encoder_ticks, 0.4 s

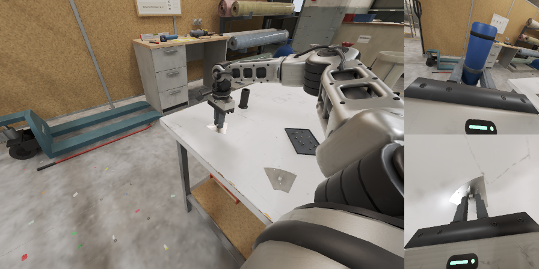R joints 104 63 -118 73 -79 77 -73, 481 -460 17, 0 0 -100, 99 -17 0, 18. L joints 121 76 -121 133 -3 -35 -81, 507 213 267, 94 -34 -1, -34 -94 1, 34. Torso joints 264. Base. Head -40 38. Camera 106 -55 389, 60 -51 -62, -64 -77 0
3235,2765,704,2884,1148,2926,1221,18,3424,2917,675,3565,2019,1647,1126,34,264,0,0,2048,1592,2481

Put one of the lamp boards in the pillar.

3234,2765,704,2884,1147,2925,1221,0,3424,2917,675,3565,2021,1647,1125,0,264,0,0,2048,1592,2481
